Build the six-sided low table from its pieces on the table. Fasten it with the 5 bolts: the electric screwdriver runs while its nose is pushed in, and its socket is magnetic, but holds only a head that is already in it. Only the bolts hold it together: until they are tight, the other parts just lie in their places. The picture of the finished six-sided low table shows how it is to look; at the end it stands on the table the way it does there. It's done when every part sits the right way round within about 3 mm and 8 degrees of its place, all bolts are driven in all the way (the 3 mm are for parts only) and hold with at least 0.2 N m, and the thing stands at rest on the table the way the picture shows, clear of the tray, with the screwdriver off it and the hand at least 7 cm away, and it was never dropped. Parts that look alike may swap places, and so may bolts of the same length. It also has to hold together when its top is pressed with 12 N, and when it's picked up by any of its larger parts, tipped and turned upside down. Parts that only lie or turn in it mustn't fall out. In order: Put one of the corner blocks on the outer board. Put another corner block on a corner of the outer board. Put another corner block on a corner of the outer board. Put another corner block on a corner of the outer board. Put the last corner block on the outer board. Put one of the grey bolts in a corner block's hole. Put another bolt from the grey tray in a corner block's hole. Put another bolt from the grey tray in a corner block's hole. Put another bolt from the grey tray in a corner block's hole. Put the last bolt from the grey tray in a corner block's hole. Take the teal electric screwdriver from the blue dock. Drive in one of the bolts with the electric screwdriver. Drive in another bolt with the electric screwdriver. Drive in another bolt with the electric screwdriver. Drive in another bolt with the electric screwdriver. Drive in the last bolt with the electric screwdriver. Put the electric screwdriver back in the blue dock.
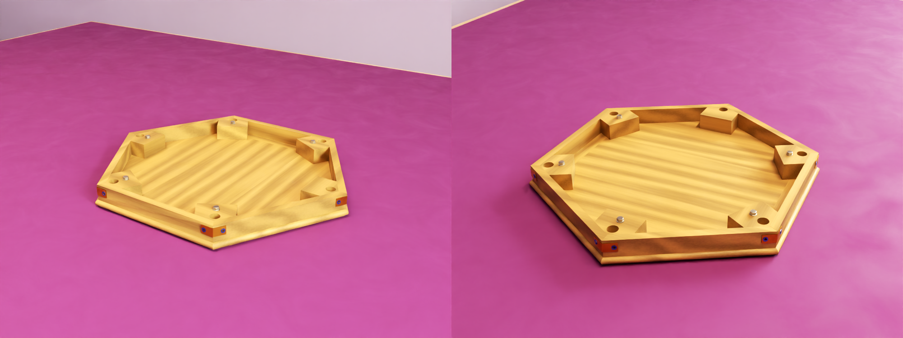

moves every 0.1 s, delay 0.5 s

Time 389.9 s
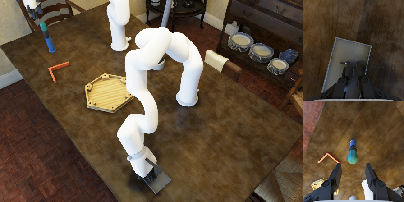C550 R326703591499600500520500598056e432631603 L503765359537589472440500420013e500656463

L499490500515532509500
L499491499512532510500
L499493500510533511504
L499493500509532512500
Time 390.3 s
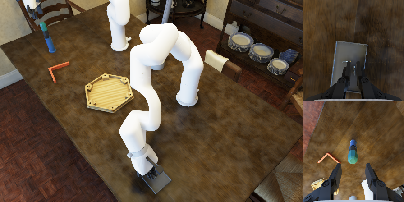C550 R326703591499600500520500598056e432631603 L503758359528593476425506434019e509648461

L500493500508532513505
L499495501507532513500
L499496501505533513500
L499497500504533514500
